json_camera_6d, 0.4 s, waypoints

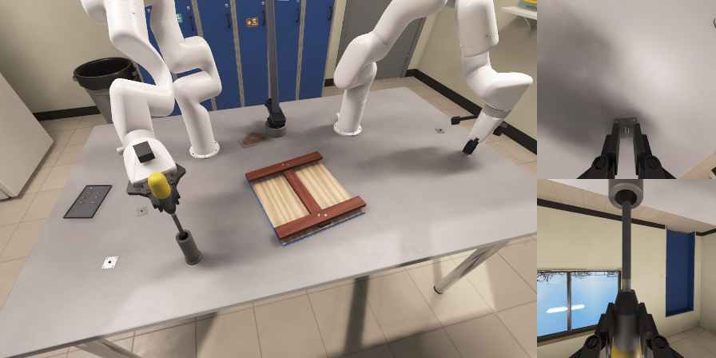R -227 39 538, 53 75 -40, 84 -39 37, 29. L 806 -130 979, 2 71 71, 66 -54 52, 18. Camera 658, -2 -71 -71
{"right": {"position": [-0.227, 0.039, 0.538], "rotation": [-0.122, 0.534, 0.836, 0.841, -0.392, 0.374], "gripper": 0.029}, "left": {"position": [0.806, -0.130, 0.979], "rotation": [-0.749, -0.460, 0.477, 0.662, -0.537, 0.522], "gripper": 0.018}}

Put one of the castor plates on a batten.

{"right": {"position": [-0.227, 0.083, 0.582], "rotation": [-0.122, 0.535, 0.836, 0.841, -0.392, 0.374], "gripper": 0.000}, "left": {"position": [0.811, -0.118, 0.984], "rotation": [-0.748, -0.460, 0.478, 0.663, -0.537, 0.521], "gripper": 0.018}}
